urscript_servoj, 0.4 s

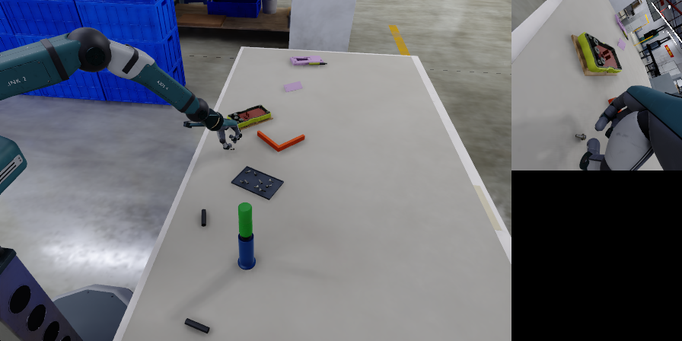R joints 45 77 64 -3 -25, 564 -512 781, -10 -27 -96, 90 -43 3, 6, tips 17 32 106, 18 63 108, 6 43 74. Torso joints 710. Base. Camera -426 -730 1551, 74 10 -66, 14 -99 0
servoj([0.7916, 1.3426, 1.1193, -0.0453, -0.4444])
rq_move(239)
set_thumb([0.017, 0.032, 0.106])
set_index([0.018, 0.063, 0.108])
set_middle([0.006, 0.043, 0.074])
set_torso([0.710])
set_base([0.000, 0.000, 0.0000])

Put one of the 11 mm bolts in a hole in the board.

servoj([0.7858, 1.3944, 1.0933, -0.0993, -0.5339])
rq_move(240)
set_base([0.000, 0.000, -0.0004])
